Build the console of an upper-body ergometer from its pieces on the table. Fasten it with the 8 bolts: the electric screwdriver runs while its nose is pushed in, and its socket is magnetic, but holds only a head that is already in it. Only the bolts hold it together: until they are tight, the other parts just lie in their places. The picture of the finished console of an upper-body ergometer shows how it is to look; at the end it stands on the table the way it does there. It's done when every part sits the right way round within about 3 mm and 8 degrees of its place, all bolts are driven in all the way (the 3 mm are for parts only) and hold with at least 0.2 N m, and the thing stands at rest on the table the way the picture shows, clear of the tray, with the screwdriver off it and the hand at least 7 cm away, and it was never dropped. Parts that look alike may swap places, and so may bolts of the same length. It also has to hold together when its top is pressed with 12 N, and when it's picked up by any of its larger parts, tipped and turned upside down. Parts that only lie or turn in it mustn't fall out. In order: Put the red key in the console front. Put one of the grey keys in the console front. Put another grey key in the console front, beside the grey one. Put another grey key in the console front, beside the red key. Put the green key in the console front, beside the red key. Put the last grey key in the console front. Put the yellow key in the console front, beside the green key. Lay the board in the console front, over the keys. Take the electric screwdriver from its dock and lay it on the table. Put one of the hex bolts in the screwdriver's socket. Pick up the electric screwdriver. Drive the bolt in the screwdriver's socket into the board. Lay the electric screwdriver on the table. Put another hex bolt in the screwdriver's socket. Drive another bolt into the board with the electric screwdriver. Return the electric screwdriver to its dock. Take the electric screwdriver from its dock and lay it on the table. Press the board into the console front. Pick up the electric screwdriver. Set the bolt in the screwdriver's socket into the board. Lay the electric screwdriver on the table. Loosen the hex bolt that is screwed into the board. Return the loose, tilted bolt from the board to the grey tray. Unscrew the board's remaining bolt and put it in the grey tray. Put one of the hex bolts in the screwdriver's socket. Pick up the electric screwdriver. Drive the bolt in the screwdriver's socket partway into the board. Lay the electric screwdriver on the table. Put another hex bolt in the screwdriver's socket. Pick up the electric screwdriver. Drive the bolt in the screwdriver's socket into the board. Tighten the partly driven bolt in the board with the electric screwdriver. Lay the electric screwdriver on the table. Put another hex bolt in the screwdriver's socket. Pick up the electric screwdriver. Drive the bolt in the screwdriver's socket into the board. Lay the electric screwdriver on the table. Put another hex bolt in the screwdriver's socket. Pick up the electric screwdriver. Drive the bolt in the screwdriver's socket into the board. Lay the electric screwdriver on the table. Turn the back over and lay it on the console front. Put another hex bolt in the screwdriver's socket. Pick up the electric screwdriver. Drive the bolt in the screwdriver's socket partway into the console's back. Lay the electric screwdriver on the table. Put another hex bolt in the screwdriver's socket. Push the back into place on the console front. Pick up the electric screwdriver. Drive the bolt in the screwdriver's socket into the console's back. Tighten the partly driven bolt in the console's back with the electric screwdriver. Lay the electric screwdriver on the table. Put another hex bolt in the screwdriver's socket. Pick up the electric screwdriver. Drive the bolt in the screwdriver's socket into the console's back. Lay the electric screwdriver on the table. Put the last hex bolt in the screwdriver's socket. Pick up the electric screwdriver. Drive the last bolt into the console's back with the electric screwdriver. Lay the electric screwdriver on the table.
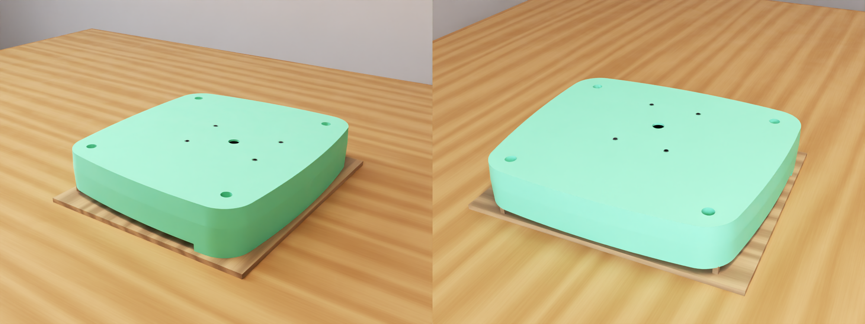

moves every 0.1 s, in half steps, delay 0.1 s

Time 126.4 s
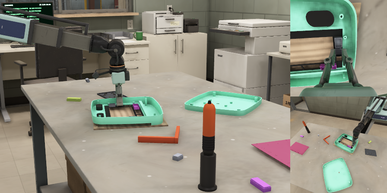C513 R470611680501600507484493599019e445546678

R501504504493500505500
hold
hold
hold
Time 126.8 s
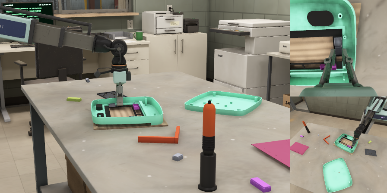C513 R470611681498600500485499599019e447546681

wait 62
R500504500502500499514
R500504500502500499509
hold
hold
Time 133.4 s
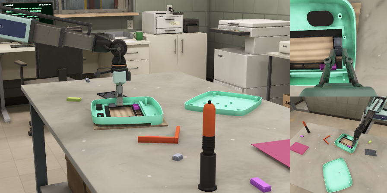C513 R470611681498600501485499599020e446547681

R502498499
R502486499
R502470499
R503450492499504503500
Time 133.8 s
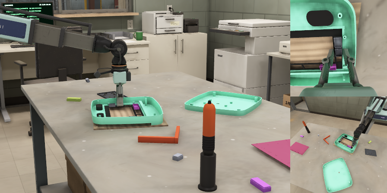C513 R470611681498600501485499599028e447546681

R507438484499508503500
R519446454495522504500
R530468417491538504504
R541488390487552505500
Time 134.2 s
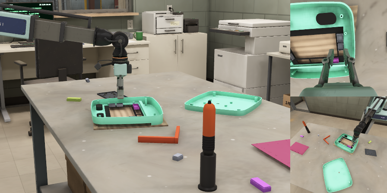C513 R471602678497600500490499599028e448539679

R544498377485558506500
R544498376483560505500
R542496376482560503500
R542496376481560501500
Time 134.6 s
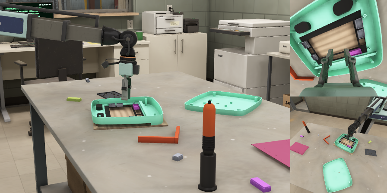C513 R478600658492600494522508597032e459538665

R544498377481560501500
R547502379478560500500
R549502378478558500500
R549500378478558498500
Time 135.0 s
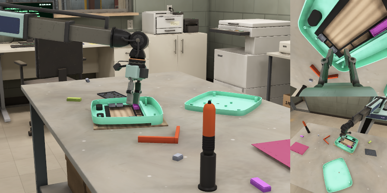C513 R485599637487598487555518582032e470538651

R546498377477558496500
R544496377476558494500
R542496376476556494504
R542496376474556493500
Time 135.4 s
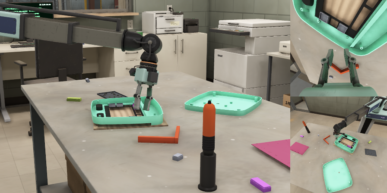C513 R494599616483596479580526555032e481540635

R542500376474556493500
R544500377473554491497
R544502377472554489500
R546500377472554489500
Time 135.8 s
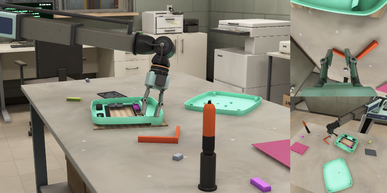C513 R500599598478594472593529525036e492541620

R547498379472554488500
R546498377469552486500
R544500376469552486500
R544500376468552485500
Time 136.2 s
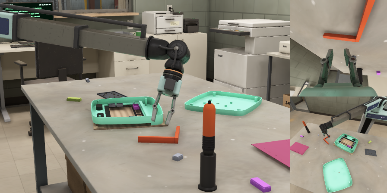C513 R510599574473589464596522485033e504543604

R546500377468550485505
R543508389470546484500
R536522404473538487500
R525534432481526490500
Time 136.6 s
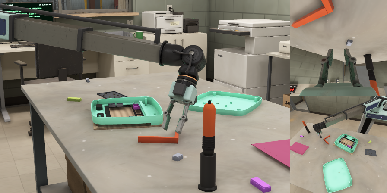C513 R518599553469585457588509453034e515546587

R513538461489514494500
R505528485495506498497
R501516497
hold
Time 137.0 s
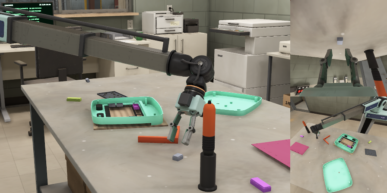C513 R521605544467582454581500442038e519553580

hold
hold
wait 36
R501506497
R500518494499504498500
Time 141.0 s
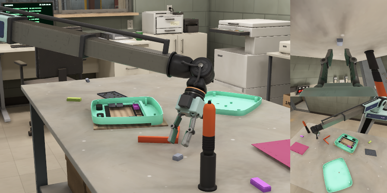C513 R521606544467582454581500442035e520554581

R499528492499508498500
R499536492500508500500
R500534494500506500500
R500532496
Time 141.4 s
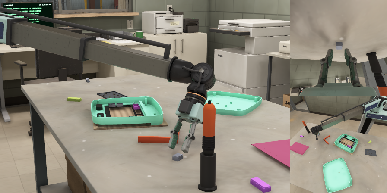C513 R521611543465582455579500439035e520557579

R501524497502502499465
R500514500
hold
R498502501500500500500
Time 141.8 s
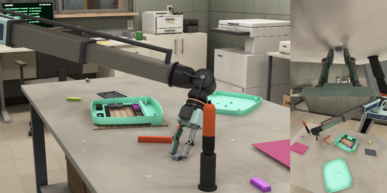C513 R521615542465583456578500438019e521561578

hold
R500502500
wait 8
R499498498513500489500
R497496497529500476500
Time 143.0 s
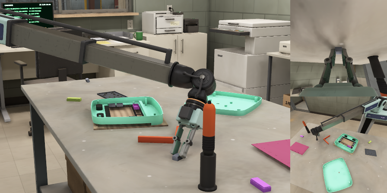C513 R521615543465583456578500438019e521561578

R495492493544500464500
R493492494549500460500
R495494493550500459500
R493494494550500457500
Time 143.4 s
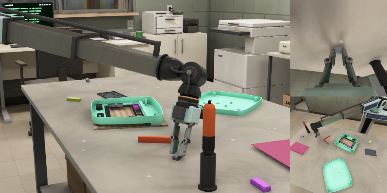C513 R521613542483596478578500438019e512554568

R494496491550500457500
R495498493550500457500
R495500493550500459500
R493502492550500459500
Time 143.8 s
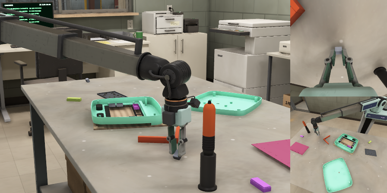C513 R521612542508599508578498438019e498550552

R493504492552500458500
R493506494552500456500
R495508493552500456500
R495510493550500457500
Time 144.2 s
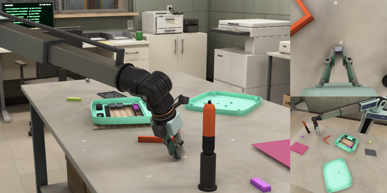C513 R520612542529590533578498437019e485555536

R496512495550500459500
R495514498550500459500
R497512499537500468500
hold
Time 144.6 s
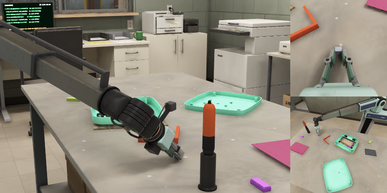C513 R520613541551562559577498436018e474568523

R500504500
hold
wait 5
R500502500500500500515
R500502500500500500513
